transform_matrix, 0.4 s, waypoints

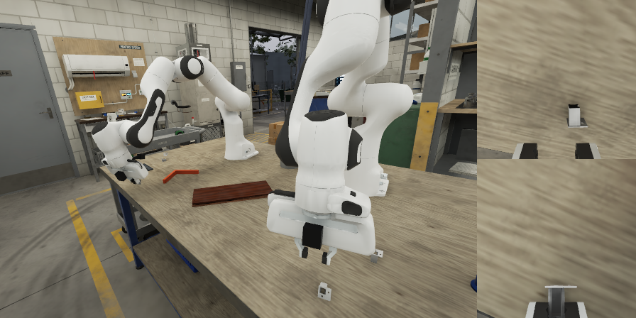R 659 -377 797, -32 -15 -93, -41 91 -1, 12. L 569 473 833, 11 4 -99, -34 94 0, 30. Camera 923 667 1168, -62 -72 -30, -74 67 -7
right matrix: -0.856 -0.406 -0.321 0.659 -0.376 0.914 -0.152 -0.377 0.355 -0.009 -0.935 0.797; gripper: 0.012
left matrix: -0.934 -0.339 0.114 0.569 -0.337 0.941 0.040 0.473 -0.121 -0.002 -0.993 0.833; gripper: 0.030

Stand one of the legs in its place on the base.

right matrix: -0.898 -0.403 0.175 0.658 -0.396 0.915 0.076 -0.377 -0.191 -0.001 -0.982 0.800; gripper: 0.009
left matrix: -0.934 -0.339 0.114 0.569 -0.336 0.941 0.041 0.472 -0.121 -0.001 -0.993 0.833
